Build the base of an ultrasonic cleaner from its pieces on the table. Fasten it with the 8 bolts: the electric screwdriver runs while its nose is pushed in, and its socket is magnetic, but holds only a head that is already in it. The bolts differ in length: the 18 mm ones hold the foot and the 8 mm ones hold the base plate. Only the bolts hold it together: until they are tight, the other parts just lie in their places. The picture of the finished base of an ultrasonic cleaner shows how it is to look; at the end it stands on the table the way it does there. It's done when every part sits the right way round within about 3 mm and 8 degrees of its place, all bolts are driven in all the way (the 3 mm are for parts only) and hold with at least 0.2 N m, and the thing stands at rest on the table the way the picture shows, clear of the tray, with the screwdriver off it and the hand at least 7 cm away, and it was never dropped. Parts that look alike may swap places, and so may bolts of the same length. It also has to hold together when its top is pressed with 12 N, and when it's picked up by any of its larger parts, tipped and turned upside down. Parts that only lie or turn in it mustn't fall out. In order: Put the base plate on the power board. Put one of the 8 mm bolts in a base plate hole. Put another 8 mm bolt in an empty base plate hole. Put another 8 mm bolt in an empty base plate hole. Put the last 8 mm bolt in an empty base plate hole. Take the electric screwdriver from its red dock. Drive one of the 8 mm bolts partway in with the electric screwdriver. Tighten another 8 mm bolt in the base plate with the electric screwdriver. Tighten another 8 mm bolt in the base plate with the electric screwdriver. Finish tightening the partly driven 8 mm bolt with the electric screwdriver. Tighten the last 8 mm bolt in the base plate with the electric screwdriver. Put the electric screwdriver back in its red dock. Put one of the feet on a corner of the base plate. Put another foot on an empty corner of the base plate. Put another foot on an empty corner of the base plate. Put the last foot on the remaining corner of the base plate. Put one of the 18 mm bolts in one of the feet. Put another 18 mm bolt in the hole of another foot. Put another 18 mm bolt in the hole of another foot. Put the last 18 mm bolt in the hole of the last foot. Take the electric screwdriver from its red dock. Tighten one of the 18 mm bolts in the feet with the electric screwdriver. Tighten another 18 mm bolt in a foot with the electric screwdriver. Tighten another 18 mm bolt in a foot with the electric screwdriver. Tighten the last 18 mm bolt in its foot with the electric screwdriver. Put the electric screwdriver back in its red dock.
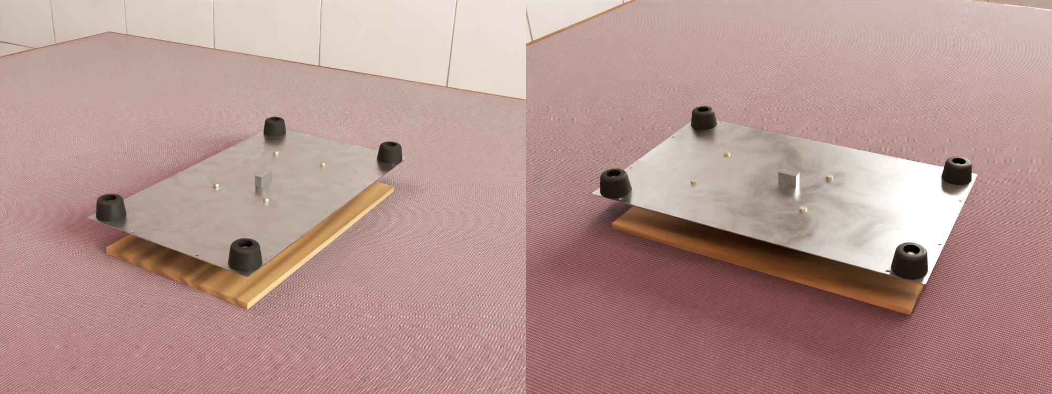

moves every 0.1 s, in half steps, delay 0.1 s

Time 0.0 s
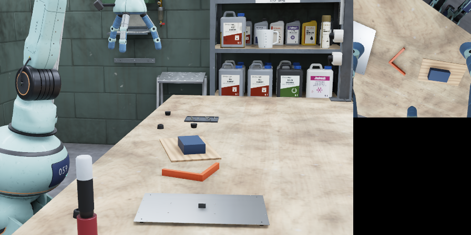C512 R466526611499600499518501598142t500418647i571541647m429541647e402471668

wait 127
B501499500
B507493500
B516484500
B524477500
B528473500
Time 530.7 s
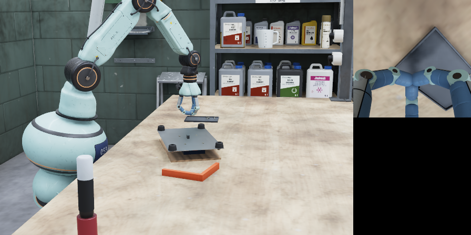C512 R513615791500600500600500509000t500493631i506503632m493503632e463490757

hold
hold
Rt500502498
hold
hold
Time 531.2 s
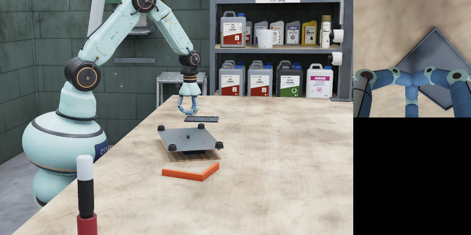C512 R513615791500600500600500509000t500493631i506503632m493504632e463490757

hold
hold
Rt500501499
hold
hold
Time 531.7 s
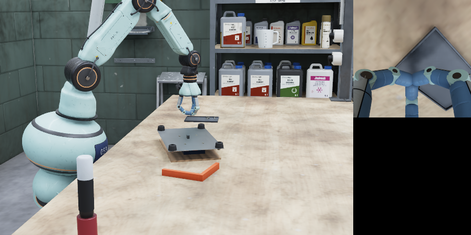C512 R513615791500600500600500509000t500493631i506503632m493503632e463490757

hold
Ri498500500
Rt500502499
hold
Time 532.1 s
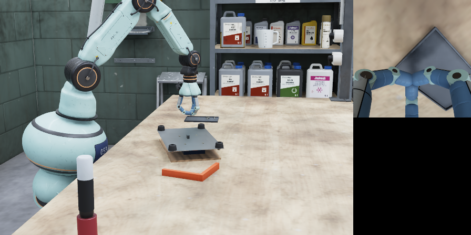C512 R513615791500600500600500509000t500493631i506503632m493503632e463490757

Ri498500499m504498496
hold
hold
Rm504498497
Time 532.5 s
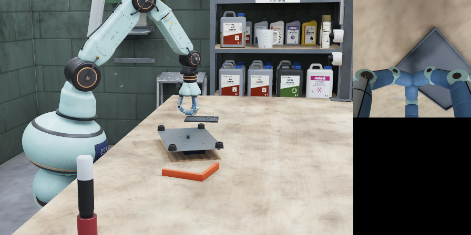C512 R513615791500600500600500509000t500494631i506503632m493503632e463490757

hold
hold
hold
Rm505498497
Rm504498497
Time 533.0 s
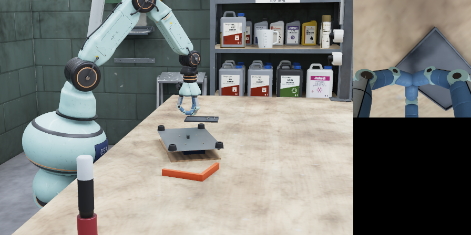C512 R513615791500600500600500509000t500494631i506503632m493503632e463490757

Rm505498497
Rm504498497
hold
R500498498500498500500
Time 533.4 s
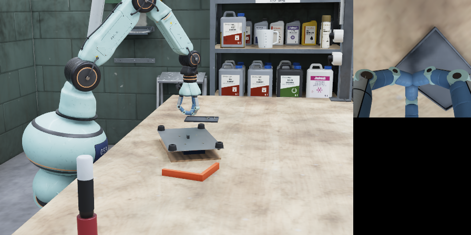C512 R513615791500600500600500509000t500494631i506503632m493503632e463490757

R500494492500488500500t500502498
R499488484500476500500
R501486474500458500500m505498497
R502488466500442500500
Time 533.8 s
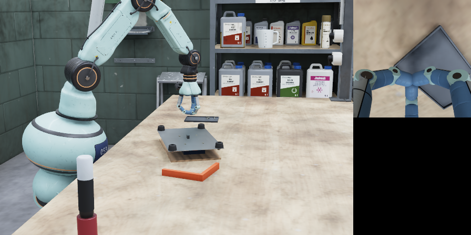C512 R513614789500600500598500522000t500493631i506503632m493503632e462488755

R502492460500434500500m504499497
R502496458500432500500
R502498458498430498500
R502500458498430498500t500501499i498499499m505498496
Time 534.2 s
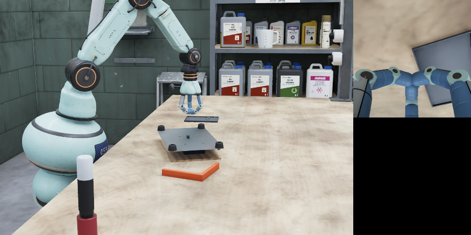C512 R513612780500600500575500566000t500494631i506503632m493504632e460486750

R502502458500430500500i498499500
R502506460500432502500
R502514460498432500500m504498497
R502522462498434500500m505498496
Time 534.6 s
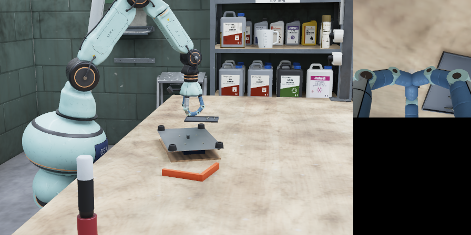C512 R513613771500600500532500595000t500493631i506503632m493503632e461486747

R501528468500444500500
R501532474500456500500m505498497
R499528484500474500500
R500522492500488498500
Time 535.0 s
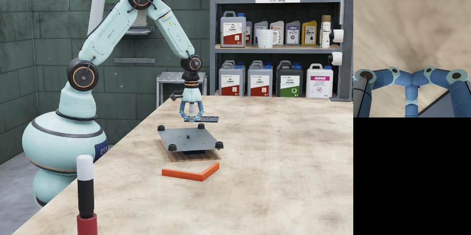C512 R514619765500600499494501600000t500493631i506503632m493503632e464488745

R500514498
R500508500
hold
Ri499500500m503499498
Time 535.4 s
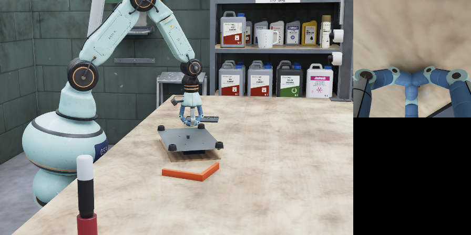C512 R514622764501600500492501600000t500493631i506503632m493503632e465489746

Rt500501500m501500500
Rt500498500i501501500m499501500
Rt500496500i503502500m497502500
Rt500492500i507504500m494504499
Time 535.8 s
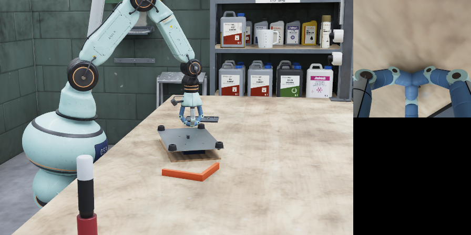C512 R514622764501600500492501600001t500491631i507503632m491504633e465489746

Ri508505500m493504499
Rt500495501i506504500m496503500
hold
Ri500501501
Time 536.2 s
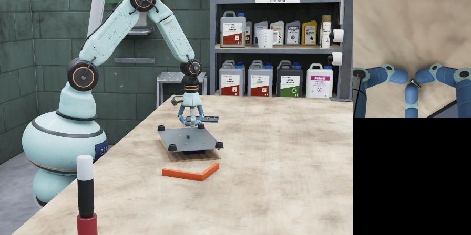C512 R514622764501600499492501600015t500485632i514508632m486508632e465489746

hold
R500498500
R500494500
R500490500500504502500t500501500i499499499m501500500
R500488500502514502500t500503498i496497497m504498498
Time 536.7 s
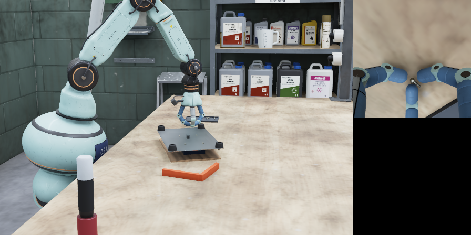C512 R514621764500600499492501600016t500484633i514508633m486508632e464488745

R500486498504526500500t500504498i494496496m506497497
R500488498504542500500t500504498m505497497
R500490498506554502500
R500494496508562504500t500499502i503502503m498501503
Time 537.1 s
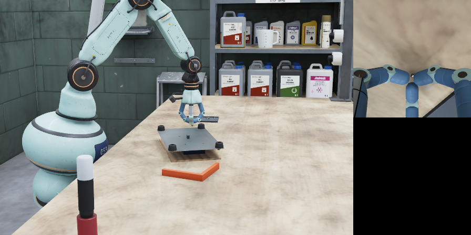C512 R513618764500600502517498599005t500488631i508505630m491505630e463487744

R500496494508566506500m497502503
R500498494508566506500
R500496496508566508500
R500496496508566508500
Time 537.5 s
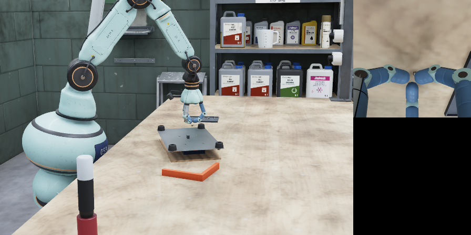C512 R513617763499600509562494578010t500487632i511507632m489507632e462486742

R500496496508566508500
R498498496508566510500
R498498496509566512500
R500496498509566514500
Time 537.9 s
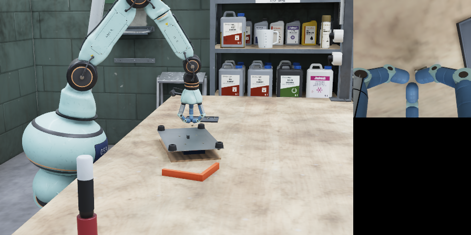C512 R513617762499599515592495538011t500487633i512507633m488507632e462486740

R500496496509566514500
R500496496507566514500
R500496496507566516500
R500498496509564518500
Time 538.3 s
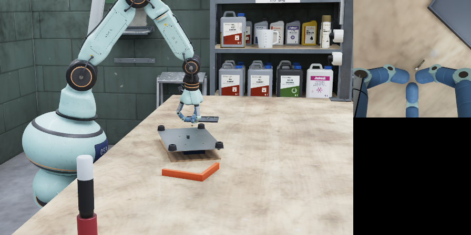C512 R513616762498598522599505488011t500487633i512507633m488507632e462486738

R500498496509564518500
R500498496507564518500
R498498496507566520500
R498498496507564522500
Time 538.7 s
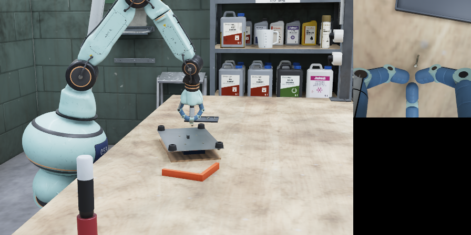C512 R513615761497596529580519444011t500487633i512507633m488507632e462486736

R500496496507562522500
R500496496507564524500
R500498498507560524500
R500498498505554522500
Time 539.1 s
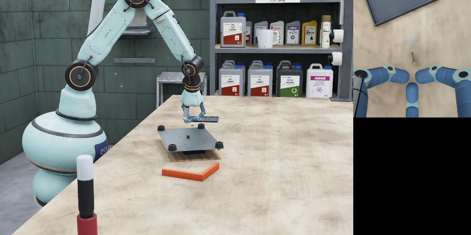C512 R512615761496594535541533415011t500487633i512507633m488507632e462486735

R500498498505544518500
R500498498503530512500
R500500498502518508500
hold
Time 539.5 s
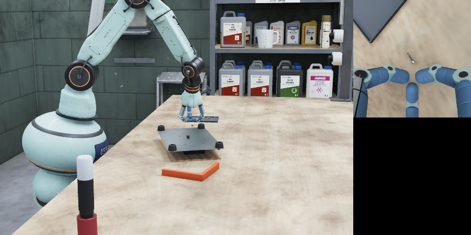C512 R512614760496592539510539408011t500487633i512507633m488507632e463487734

R500500500500502500500
hold
hold
hold
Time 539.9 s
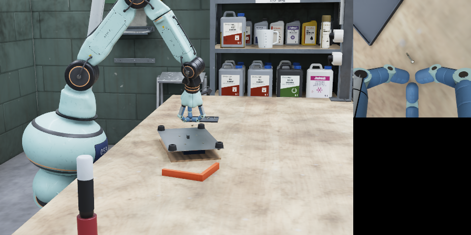C512 R512614760497592539508539408011t500487633i512507633m488507632e463487734

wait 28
R502504502500508500500
R504508508500518500500
R505516516500528500500
R507524524500540500500
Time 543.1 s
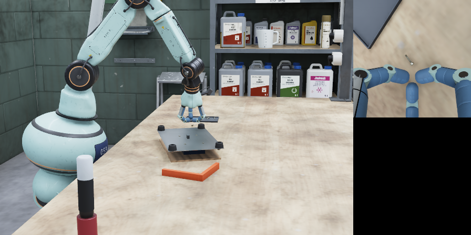C512 R513616762501592539496539408011t500487633i512507633m488507632e463487734

R507526522500536500500
R504522510500522500500
R502516504500510500500
R500510500
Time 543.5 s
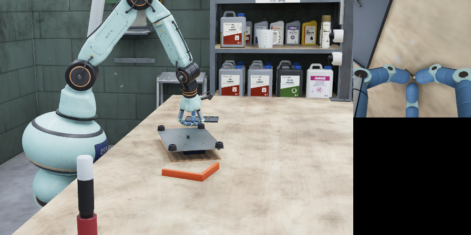C512 R515621765508592538479539410011t500487633i512507633m488507632e465488736

hold
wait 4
Ri500501501
Rt500505500i496499501m504499501
hold
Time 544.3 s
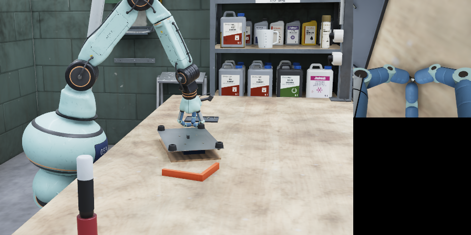C512 R515621765509592538479539410009t500488633i511506632m489506632e465488736

Rt500505500i496498501m504498501
Rt500505500i496498500m504498500
Rt500505500i500501500m504498500
Rt500501499i498499498m502499498
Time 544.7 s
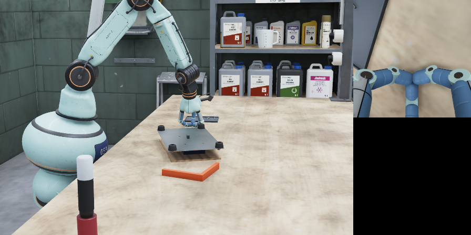C512 R514621765509592538479539410001t500493633i508504633m492504633e465488736

Rt500501498i496498496m504498496
hold
Ri496498497
Ri496498498
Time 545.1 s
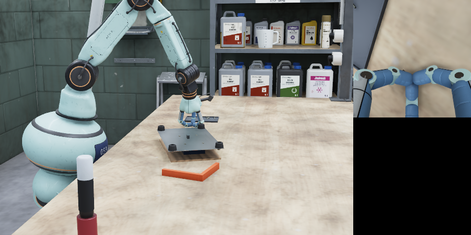C512 R514621765509592538479539410001t500493632i508504632m492504632e465489736

hold
hold
R500500500
R500498500t500501500
R500494500
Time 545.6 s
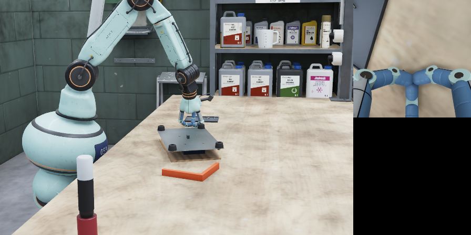C512 R514621765509592538479539410001t500493632i508504633m492504632e465488736

R500494500
R500494500
R500492500
R500490500
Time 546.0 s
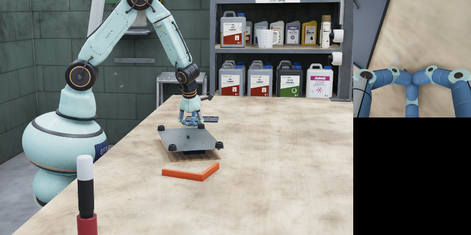C512 R515620765509592538479539410001t500492632i508504633m493504632e464488736

R500490500
R500490500m503499498
hold
R500498500
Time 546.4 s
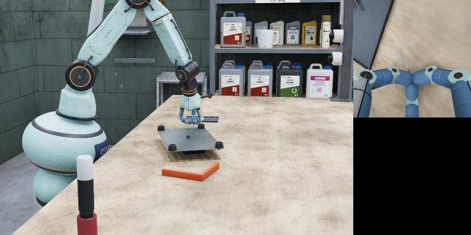C512 R514618765509592538479539410000t500492633i507504632m493504632e463487736

hold
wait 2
R500498500t500503498i496497497m504498498
R502492500t500504497i494496495m506497496
R502486500m506496496
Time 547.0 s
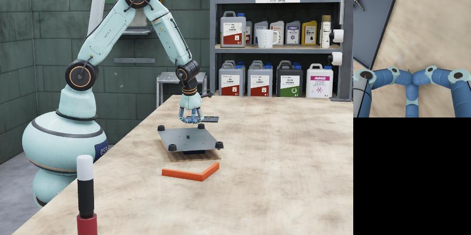C512 R515617765509592538479539410000t500492633i507504632m493504632e462486736

R500482500t500505496i493496494m507496495
R498482500i493496495
R500490500
hold
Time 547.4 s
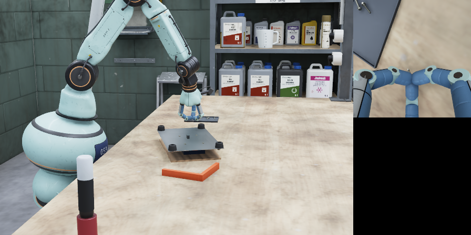C512 R515613765509592538479539410000t500492633i507503632m493504632e460484736

R500500500
hold
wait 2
R500498496t500505497i495497497m505497497
R497494488498500500500t500504498i496498498m503498498
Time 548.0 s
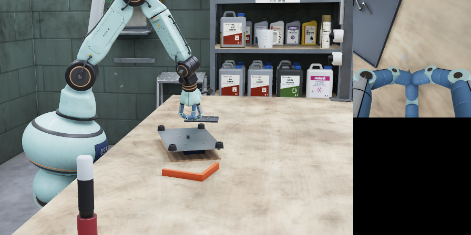C512 R515613765509592538479539410000t500492633i507503632m493504632e459484735

R495488474496500500500t500503498i497498498
R494480456492500502500m502498498
R491472438488500503500t500502498i498499498m502499499
R491464422486500503500i498499499m501499499
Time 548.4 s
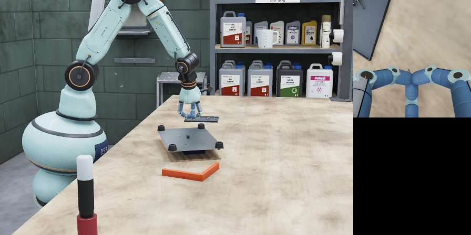C512 R513609755508594533479534408000t500492633i507503632m493504632e455481733

R488460412484498503500
R488458408482498505500
R486462411482500505500
R484468409482500503500i499499499
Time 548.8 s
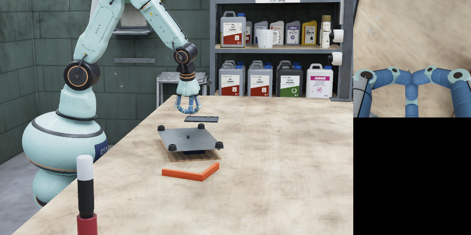C512 R510600733506598520479521405000t500492633i507503632m493503632e447477730

R484474405482498503500
R484484405482498505500
R486494405482498505500m501500500
R484498403482498505500
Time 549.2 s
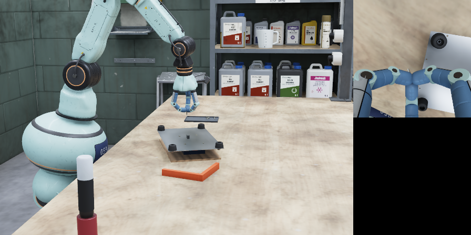C512 R507597714503599510480510403000t500493633i507503632m493503632e443476728

R486500403480498505500
R488500400480500505500i499500500
R488502400480500505500
R486502403480498503500
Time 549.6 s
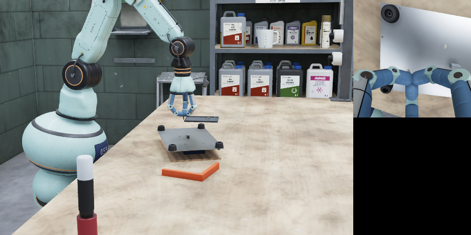C512 R503596693500600497480497402000t500493633i507503632m493504632e445477724

R486502401480498503500
R484500403480498505500
R484498401480498505500
R486498401482500505500
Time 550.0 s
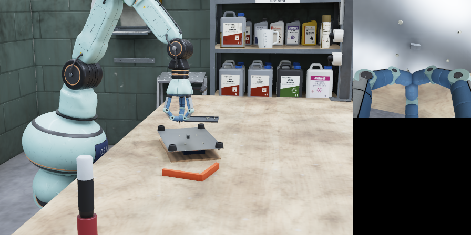C512 R500596671497599484482484403000t500493633i507504632m493504632e446479719

R488502402482500505500
R486506403480498505500
R484510407480498503500
R488516420484498503500
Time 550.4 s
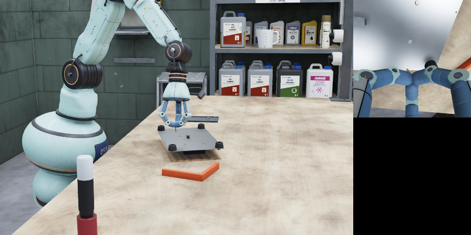C512 R496597648494595470483470406000t500493633i507504632m493504632e450482712

R491522436488498503500
R496522456490500502500m502499499
R497516476
R498508490
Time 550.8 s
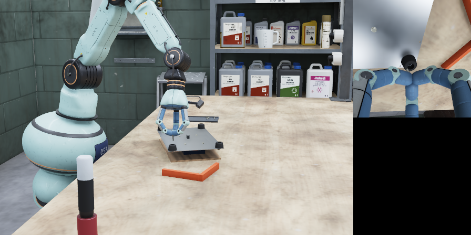C512 R495601640493594466484465408000t500493633i507504632m493504632e453486707

hold
R500500500
hold
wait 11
R500500500496500500500
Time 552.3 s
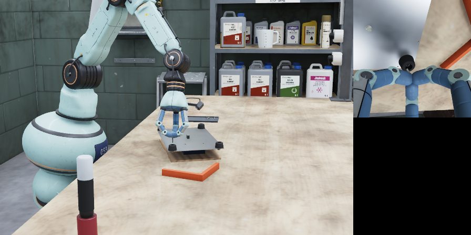C512 R495601639493594465484465408000t500493633i507504632m493504632e453486707

R502502500488500503500
R502504500484500503500
R502504502484500503500
R502502500488498503500
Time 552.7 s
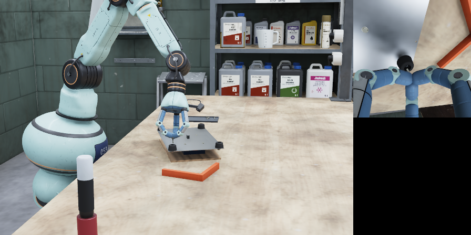C512 R495602639492589455485455412000t500493633i508504632m493504632e454486709

R502500500
R502500500498500500500
R500500500i499500500
hold
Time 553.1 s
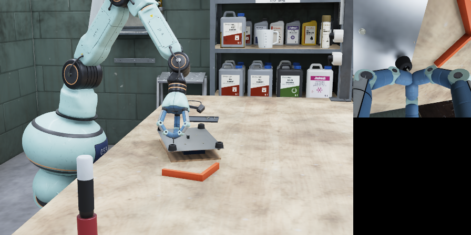C512 R495602639491588454485453413000t500493633i508504632m493504632e454486709

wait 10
Rm502499498
R500504500
R498508500
R496510500
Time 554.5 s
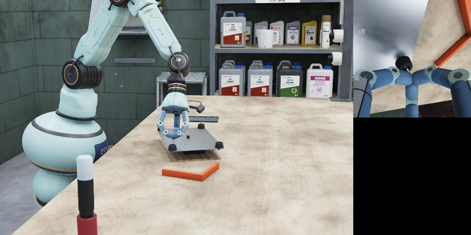C512 R495602639491588454485453413000t500493633i508504632m493504632e455486709

R496510498
Rt500501499i498500499m502500499
R500502500
hold
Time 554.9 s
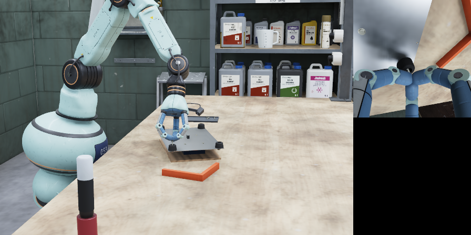C512 R495604639491588454485453413000t500493633i507504632m493504632e455487708

hold
hold
R500502500
R498504498
R498506498
